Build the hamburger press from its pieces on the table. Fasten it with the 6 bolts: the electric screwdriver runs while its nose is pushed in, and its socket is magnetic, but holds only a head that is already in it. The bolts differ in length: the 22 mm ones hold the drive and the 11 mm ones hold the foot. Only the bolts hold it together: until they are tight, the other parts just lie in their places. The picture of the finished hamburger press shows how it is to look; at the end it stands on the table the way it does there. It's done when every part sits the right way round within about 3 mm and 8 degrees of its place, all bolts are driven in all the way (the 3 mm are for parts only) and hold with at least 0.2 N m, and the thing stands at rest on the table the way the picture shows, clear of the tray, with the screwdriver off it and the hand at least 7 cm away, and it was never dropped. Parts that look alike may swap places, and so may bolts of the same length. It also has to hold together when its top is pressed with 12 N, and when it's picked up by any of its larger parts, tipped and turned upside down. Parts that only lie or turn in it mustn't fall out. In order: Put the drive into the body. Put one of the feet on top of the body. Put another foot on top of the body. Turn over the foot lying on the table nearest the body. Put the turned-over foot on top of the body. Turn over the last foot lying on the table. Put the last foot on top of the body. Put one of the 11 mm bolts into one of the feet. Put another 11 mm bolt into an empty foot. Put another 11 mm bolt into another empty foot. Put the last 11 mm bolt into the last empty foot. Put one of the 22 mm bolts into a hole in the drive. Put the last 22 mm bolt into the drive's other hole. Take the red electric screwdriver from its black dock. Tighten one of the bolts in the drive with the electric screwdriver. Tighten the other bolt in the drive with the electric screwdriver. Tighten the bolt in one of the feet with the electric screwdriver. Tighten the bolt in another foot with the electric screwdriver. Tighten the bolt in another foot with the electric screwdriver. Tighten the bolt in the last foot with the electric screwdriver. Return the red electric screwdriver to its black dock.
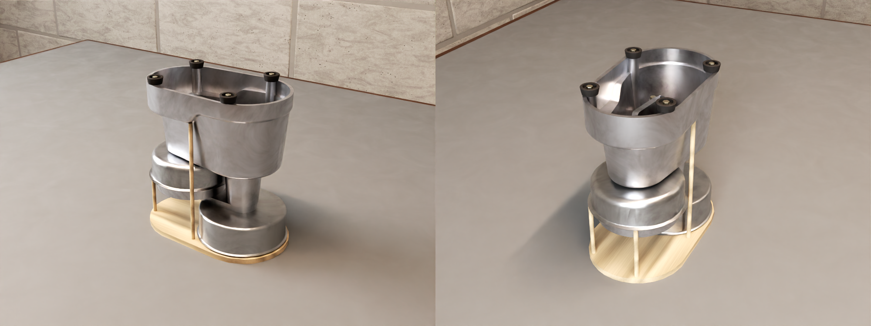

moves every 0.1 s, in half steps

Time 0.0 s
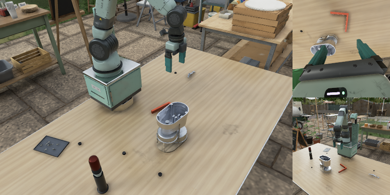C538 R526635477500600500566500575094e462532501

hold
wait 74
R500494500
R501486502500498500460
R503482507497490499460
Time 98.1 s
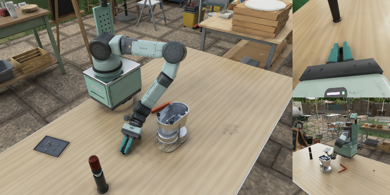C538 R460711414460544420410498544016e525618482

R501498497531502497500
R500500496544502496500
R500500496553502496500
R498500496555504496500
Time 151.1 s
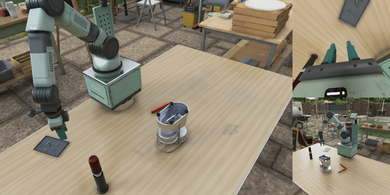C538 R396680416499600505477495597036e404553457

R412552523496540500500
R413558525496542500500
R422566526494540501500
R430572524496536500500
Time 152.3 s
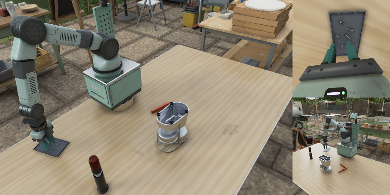C538 R370708424500600500520500598036e384574452

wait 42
R500500500500500500477
R500508500500504500500
R498516501500508500500
R501522502500508500500
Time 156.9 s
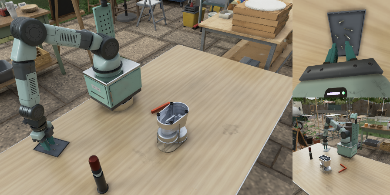C538 R369709424500600500523500597020e384575451

R503520501
R502516499
R499512498
R499510498
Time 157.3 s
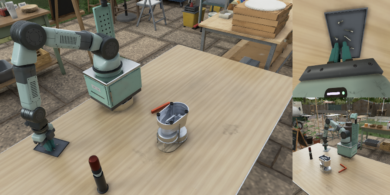C538 R370713424500600500525500597013e383578450

R499506498
R498504501
R498504501
R500502500500500500487
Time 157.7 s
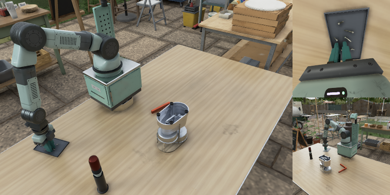C538 R369714424500600500525500597013e383579449

hold
hold
hold
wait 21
R500494500
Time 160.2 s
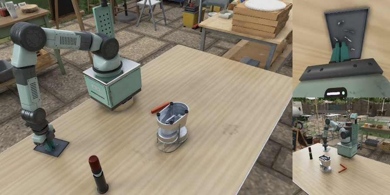C538 R370714424500600500525500597006e383579449

R500484500
R504462498500502500500
R509442496503506497500
R523424492508514492500
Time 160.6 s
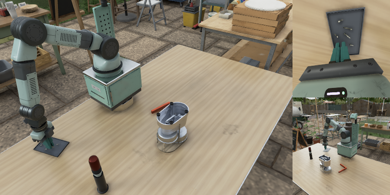C538 R370707424501600501527499596006e385573452

R541414489513524490500
R558412483519534487500
R570420480524540485500
R579430481528544483500
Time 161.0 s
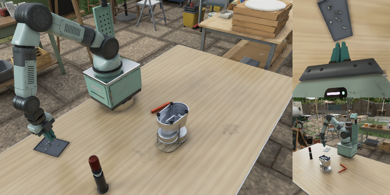C538 R381689421511599511547485587006e393562454

R589436478528544485500
R594444480529542487500
R597450481530540489500
R598454485531538491500
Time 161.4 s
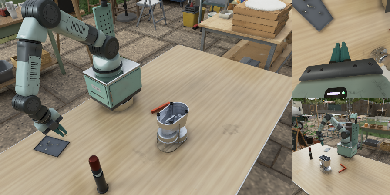C538 R401677417525593526568464564006e403559451

R604456487532538493500
R606460493533536494500
R606462497533534494500
R607466499531532497500
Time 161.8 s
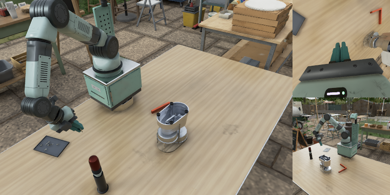C538 R420669415536586537579451538006e412559447

R605470500532530499500
R608472503534530498500
R606474508534530498500
R606476512535528500500
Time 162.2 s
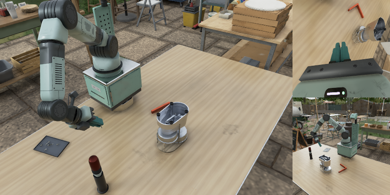C538 R445662415548574548583445502006e421559443

R606476517538526501500
R607478520541526504500
R606480521543526503500
R603484525544526505500
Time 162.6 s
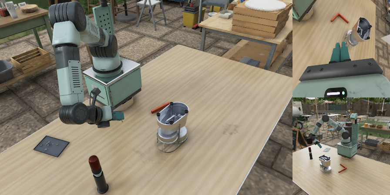C538 R468657419556559558582451471006e430562440

R604486528546526506500
R599490531549524507500
R592494531552520508500
R581500530552518510500
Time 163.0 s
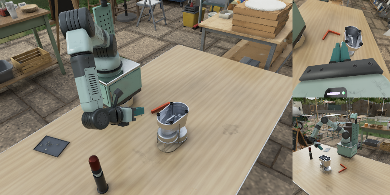C538 R489655426564541565577471443006e438567435

R571504528551516511500
R562510527545514508500
R552518523538510507500
R536524517526506504500
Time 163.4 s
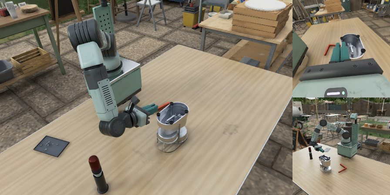C538 R502657431568522569572497430006e444575430

R517524510512502503500
R506518504
hold
hold
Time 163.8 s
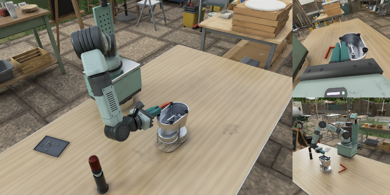C538 R505661432569519570571502430006e446579428

hold
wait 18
R500502500
R500504500
R500504500
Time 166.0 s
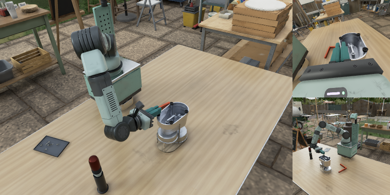C538 R504661432569520570571502430006e446579428

R500504500
R500506500
hold
R500504500
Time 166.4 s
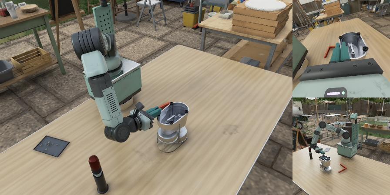C538 R504662432569520570571502430006e446580428

hold
R500502500
R500502500
R500504500
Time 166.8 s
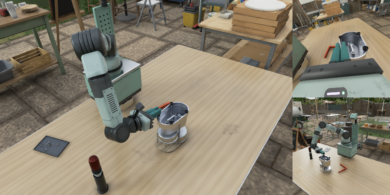C538 R504662432569520570571502430006e446580428

R502504499
hold
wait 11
R502502499
R502500499
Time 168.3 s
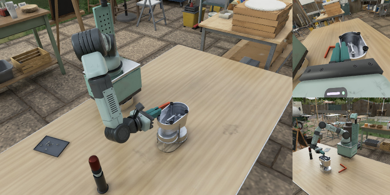C538 R504662432568519570571502430006e446581427

hold
R501502502
R501502502
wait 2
R498502501
R500502500
R502502499
